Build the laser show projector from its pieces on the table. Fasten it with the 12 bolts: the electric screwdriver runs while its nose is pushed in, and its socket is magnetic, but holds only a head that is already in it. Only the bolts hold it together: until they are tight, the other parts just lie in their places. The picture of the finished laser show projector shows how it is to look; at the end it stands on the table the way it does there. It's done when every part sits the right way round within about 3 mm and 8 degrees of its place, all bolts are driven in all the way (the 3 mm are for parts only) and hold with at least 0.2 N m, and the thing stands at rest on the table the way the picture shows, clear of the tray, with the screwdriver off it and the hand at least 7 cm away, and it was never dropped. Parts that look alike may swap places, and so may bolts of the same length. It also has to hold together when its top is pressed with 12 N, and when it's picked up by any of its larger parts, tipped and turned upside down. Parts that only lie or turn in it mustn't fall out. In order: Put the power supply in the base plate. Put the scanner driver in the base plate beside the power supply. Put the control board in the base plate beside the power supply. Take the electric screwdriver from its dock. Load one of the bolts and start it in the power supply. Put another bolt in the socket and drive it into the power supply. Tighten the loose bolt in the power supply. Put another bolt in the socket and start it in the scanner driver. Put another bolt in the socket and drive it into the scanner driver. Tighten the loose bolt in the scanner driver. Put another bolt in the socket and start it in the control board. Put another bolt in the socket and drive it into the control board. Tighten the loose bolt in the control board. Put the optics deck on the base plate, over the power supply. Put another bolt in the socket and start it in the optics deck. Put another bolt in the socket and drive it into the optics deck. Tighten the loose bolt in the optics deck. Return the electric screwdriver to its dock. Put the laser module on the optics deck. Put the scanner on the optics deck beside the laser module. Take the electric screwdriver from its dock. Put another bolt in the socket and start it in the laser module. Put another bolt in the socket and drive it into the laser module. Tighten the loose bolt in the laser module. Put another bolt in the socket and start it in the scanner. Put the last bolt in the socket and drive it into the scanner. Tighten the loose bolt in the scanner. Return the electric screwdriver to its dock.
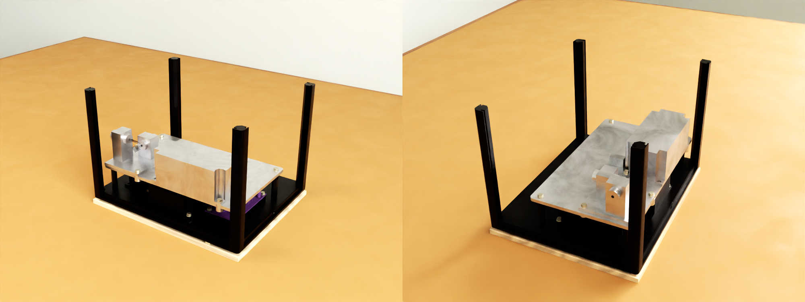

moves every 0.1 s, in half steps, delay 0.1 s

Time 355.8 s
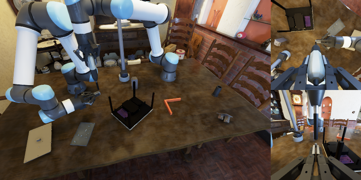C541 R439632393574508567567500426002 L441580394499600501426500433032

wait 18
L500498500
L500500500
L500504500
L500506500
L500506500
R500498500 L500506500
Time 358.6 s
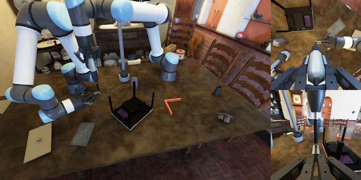C541 R439632393574508567567500426002 L441582394499600501426500433032

L500504500
L500506500
L500510500
L500514500
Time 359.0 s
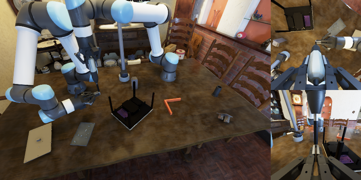C541 R439632393574508567567500426002 L441583394499600501426500433032

L500512500
hold
L500504500
L500496500
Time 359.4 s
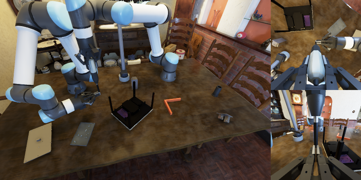C541 R439632393574508567567500426002 L441585394499600501426500433032

hold
L500498500
hold
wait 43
R500500500500500500514
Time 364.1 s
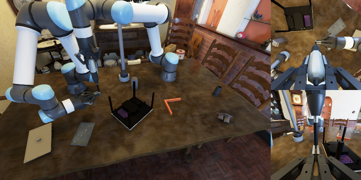C541 R439632393574508567567500426002 L441584394499600501426500433032

R500500500500500500507
hold
L500496500499500502500
R498500499
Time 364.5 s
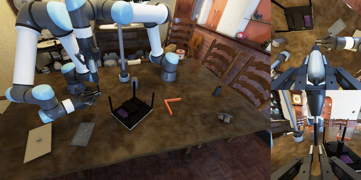C541 R439632393574508567567500426013 L441584394499600501426500433032

R491500492 L501488498
R483502483 L506482499
R473504473494498498500 L517480501
R468504467489496494497 L533486504
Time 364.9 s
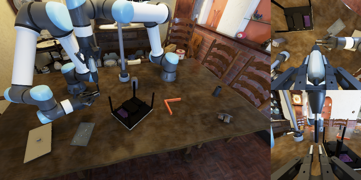C541 R437632390574508567567500426013 L442582394499600500426499433032

R474506472483492492500 L557502505
R483508479476488488500 L576516507
R491510485473486486500 L585524506502500501500
R496510486470486486500 L591528509
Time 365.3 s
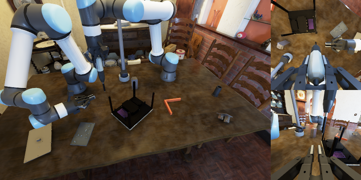C541 R431634384570513570571484432010 L455584395498600500426499433032

R497510487468486485500 L593532508499500502500
R497508487468486485500 L593532508
R496508489470488486500 L591530509500500500500
R496508489470486486500 L591528509
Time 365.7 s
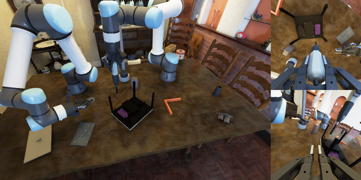C541 R431636382565522573574461446010 L476591397496600500426497433032

R497508487468486485500 L592530507
R499508489471484485500 L592532507500500500500
R496510489471482485500 L595532507
R496510489471482485500 L592532507
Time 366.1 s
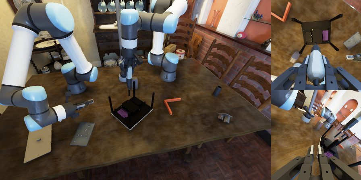C541 R430638379559531574574443465010 L495599398495600500426497433032

R497508487471482485500 L582534510
R497508487473482486500 L568536508500500500500
R496508486473482486500 L547538505
R494510488471480485500 L527536501
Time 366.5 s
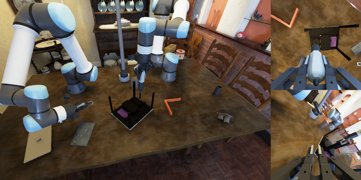C541 R429640377554540574570429488010 L512607400495600500426496433032

R496510489471480485500 L512530502
R497510487473480486500 L503518500
R497508487473480486500 L500508500
R496508489474478487500
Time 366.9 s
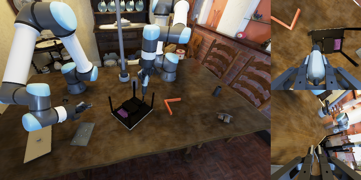C541 R428642374548549573561422513010 L514613400495600500426497433032

R497510487474478487500
R497510487476478486500
R497508487476476486500
R496508486474476487500
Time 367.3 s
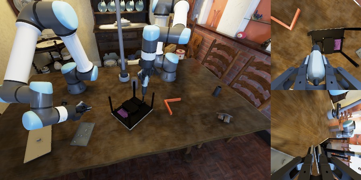C541 R427644371541558570547420538010 L514613400495600500426497433032

R496510486474476487500
R496510486474476487500
R496510489477476487500
R496508489476474488500
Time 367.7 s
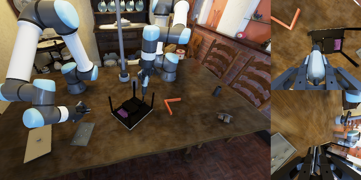C541 R426646368535567565530426559010 L514613400495600500426497433032

R497508487478474490500
R497508487478474490500
R496510486478472490500
R497510485478472490500
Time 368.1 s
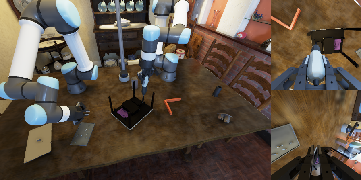C541 R426648365529574560511435575010 L514613400495600500426497433032

R497510485478472490500
R497508487479472491500
R497508487479472491500
R496510486479472491500
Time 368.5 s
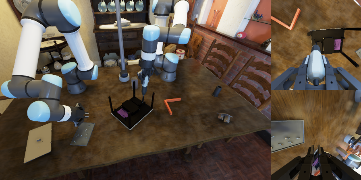C541 R425650362523581553489448584010 L514613400495600500426497433032

R496510486479472491500
R496508486479470491500
R496508486479468494500
R497508487481470495500
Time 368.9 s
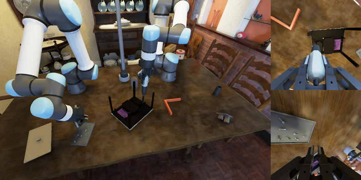C541 R424652359518588545466463586010 L514613400495600500426497433032

R496510486481470495500
R496510486481470495500
R497510485480468497500
R497508485480468497500
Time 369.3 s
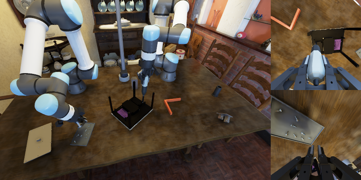C541 R423654356512593536446476580010 L514613400495600500426497433032

R496508486481468495500
R496508486481468495500
R497510487481468498500
R496510486482468501500
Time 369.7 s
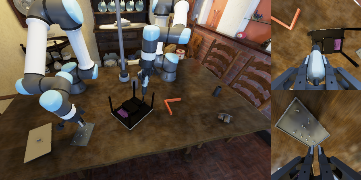C541 R422656353508596525427488567010 L514613400495600500426497433032

R496510486482468501500
R498508486483468502500
R497508485483466502500
R497508485483468502500
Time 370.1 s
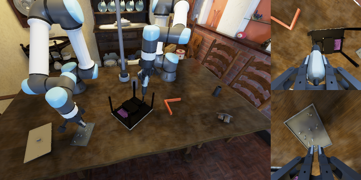C541 R422658350502599514412495548010 L514613400495600500426497433032

R496510486484470500500
R497508487484472500500
R496506492489480501500
R498502493492486501500
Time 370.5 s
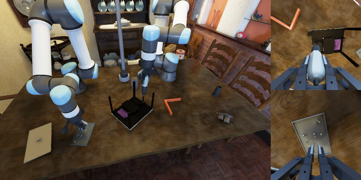C541 R421660347500600503404499528010 L514613400495600500426497433032

R500502497
hold
hold
hold
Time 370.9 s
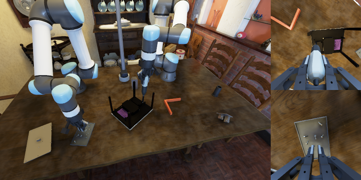C541 R421660346500600501403500524010 L514613400495600500426497433032

hold
hold
hold
hold
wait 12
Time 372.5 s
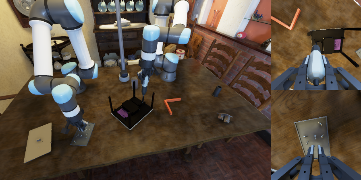C541 R421660346500600501403500524010 L514613400495600500426497433032

hold
hold
hold
hold
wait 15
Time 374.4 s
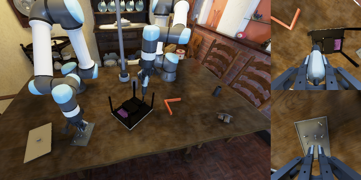C541 R421660346500600501403500524010 L514613400495600500426497433032

hold
hold
hold
hold
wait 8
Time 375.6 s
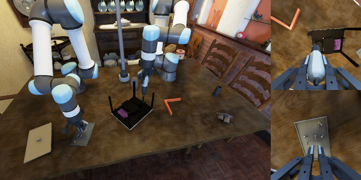C541 R421660346500600501403500524010 L514613400495600500426497433032

hold
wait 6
R500502497500498503500 L500498500
R499506494501492506500 L500502500
R501510493501486511500 L500506500
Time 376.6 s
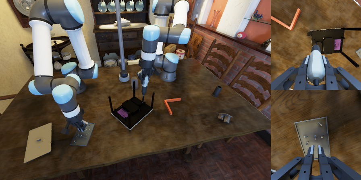C541 R421661346498600501402498522010 L514614400495600500426497433032

R499514489503482518500 L497510500
R497516487503482518500 L496510499
R498516490503484515500 L496508499
R501512493501490511500 L497506500
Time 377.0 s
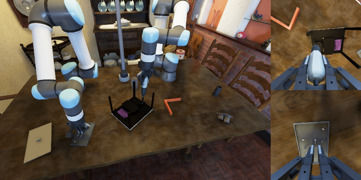C541 R420664344486599502401485509010 L514616400495600500426497433032

R500510497 L499504502
R498510499 L499502502
R500508500 L498502499
R502506501 L498504499
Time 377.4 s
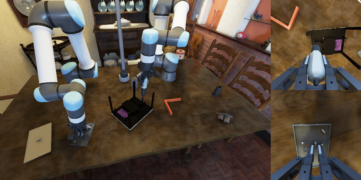C541 R420666343483599502402483507010 L513618400495600500426497433032

R500504500 L500502500
R500504500 L500500500
hold
hold
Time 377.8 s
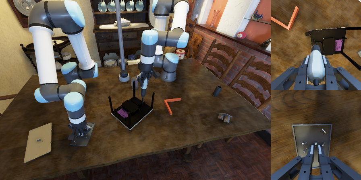C541 R420667343483599502402483507010 L513618400495600500426497433032

R500500500500498500503
R500500500500498500503
R500500500499500502497
hold
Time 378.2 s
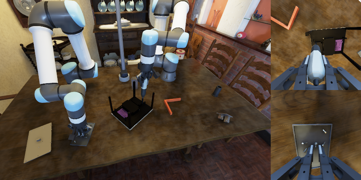C541 R420667343483598502402483506004 L513618400495600500426497433032

R500500500500500500500
R501500498501500498500
R503500497501500496500
R501500498500500487500
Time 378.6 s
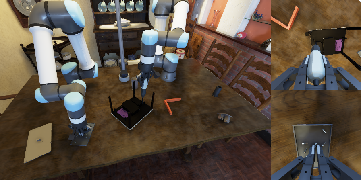C541 R421667343485599502401485506005 L513618400495600500426497433032

R498500499501500480500
R498502499502500478500
R498502499502500481500
R497502500502500488500
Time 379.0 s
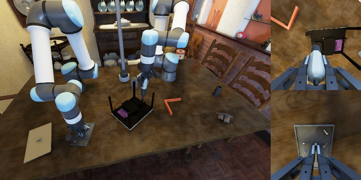C541 R420668343499600503400499506005 L513618400495600500426497433032

hold
R500502500
hold
hold
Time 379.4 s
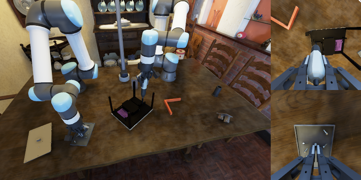C541 R420668343500600503400500506004 L513618400495600500426497433032

hold
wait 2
L500498500
L500502500
R500500500500500500495 L500506500
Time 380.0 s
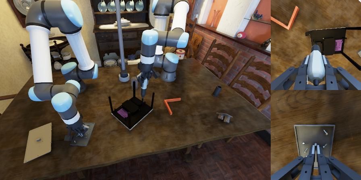C541 R420668343500600503400500506004 L513619400495600500426497433032

L500508500
L500506500
L500506500
hold
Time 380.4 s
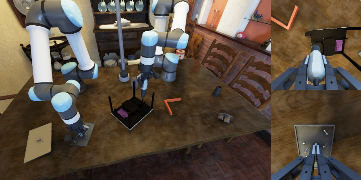C541 R420668343500600503400500506002 L513620400495600501426497433032

hold
L500506500
hold
hold
R500498500
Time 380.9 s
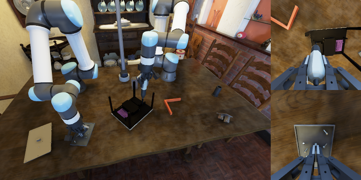C541 R420668343500600503400500506002 L513620400495600501426497433032

R500490500
R500480500
R500470500
R500464500
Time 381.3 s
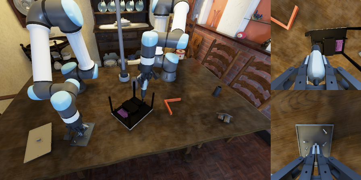C541 R420664343500600503400500506002 L513620400495600501426497433032

R500474500
L500506503
hold
R500500500
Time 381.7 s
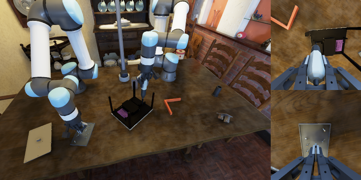C541 R420660343500600503400500506002 L513620400495600500426497433032

L500504500
hold
hold
hold
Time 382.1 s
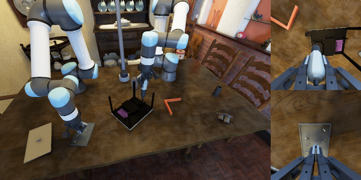C541 R420660343500600503400500506002 L513620400495600500426497433032

hold
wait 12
L500506500
L500508500
L500508500
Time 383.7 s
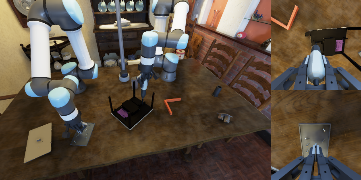C541 R420660343500600503400500506002 L513620400495600500426497433032

hold
hold
L500508500
hold
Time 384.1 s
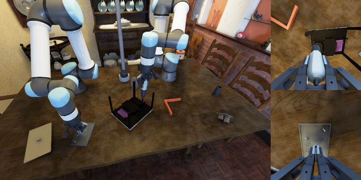C541 R420660343500600503400500506002 L513620400495600501426497433032

hold
hold
L500508500
hold
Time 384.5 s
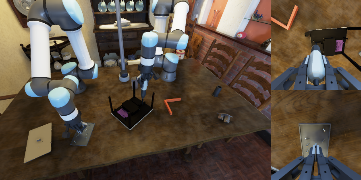C541 R420660343500600503400500506002 L513621400495600501426497433032

L500508500
hold
hold
hold
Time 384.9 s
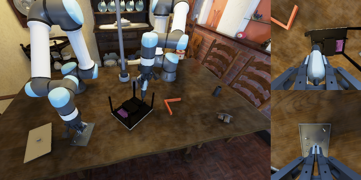C541 R420660343500600503400500506002 L513621400495600501426497433032

hold
hold
hold
hold
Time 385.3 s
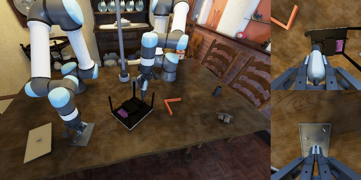C541 R420660343500600503400500506002 L513621400495600501426497433032

hold
hold
hold
hold
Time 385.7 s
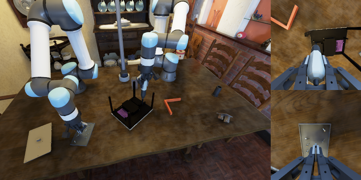C541 R420660343500600503400500506002 L513621400495600501426497433032

hold
hold
hold
hold
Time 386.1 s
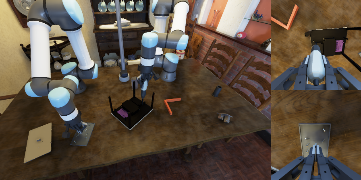C541 R420660343500600503400500506002 L513621400495600501427497432032

hold
hold
hold
hold
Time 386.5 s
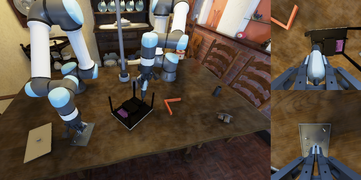C541 R420660343500600503400500506002 L513621400495600501426497433032

hold
hold
hold
hold
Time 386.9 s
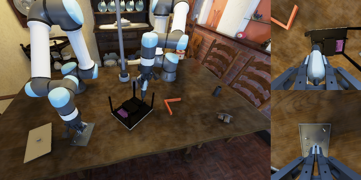C541 R420660343500600503400500506002 L513621400495600501426497433032

hold
L500504500
L500500500
L500498500
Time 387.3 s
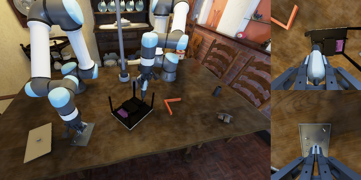C541 R420660343500600503400500506002 L513621400495600501426497433032

L500498500
hold
L500500500
hold
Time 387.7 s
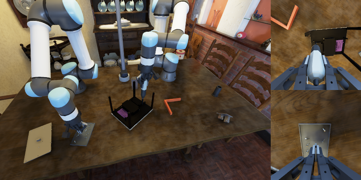C541 R420660343500600503400500506002 L513620400495600501426497433032

hold
hold
hold
L500496500
